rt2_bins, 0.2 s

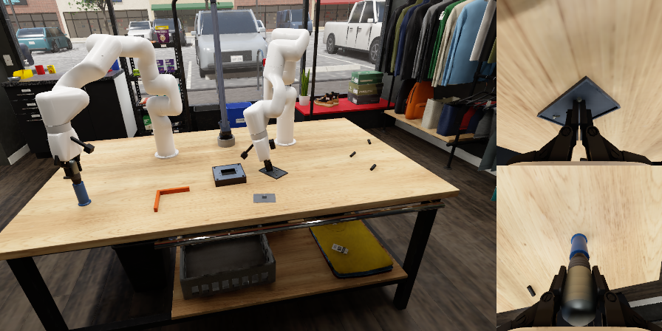R 465 -621 159, 0 -1 -100, 96 -29 1, 36. L 383 157 31, 6 25 -97, -97 23 0, 2. Camera 1522 -112 629, -88 14 -45, 17 98 -4

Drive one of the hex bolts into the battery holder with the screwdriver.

0 128 128 128 128 128 128 254 128 128 135 128 128 128 255
